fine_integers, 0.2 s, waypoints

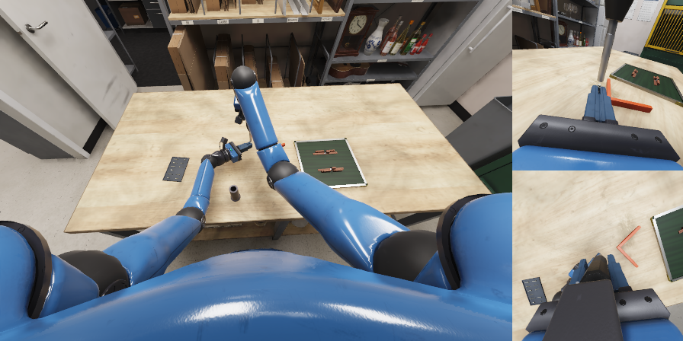R 680 -7 261, 33 -6 -94, -17 -99 0, 37. L 671 0 82, 50 -86 -11, -86 -50 0, 2. Base. Camera 99 -4 773, 52 -3 -86, -6 -100 0
68018,-712,26077,30511,-2611,5343,3728,67073,-13,8170,16897,-9693,15090,174,0,0,0

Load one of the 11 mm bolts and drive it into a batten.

67950,-705,25635,30527,-2598,5338,2719,67000,-4,8328,16893,-9695,15095,0,0,23,0
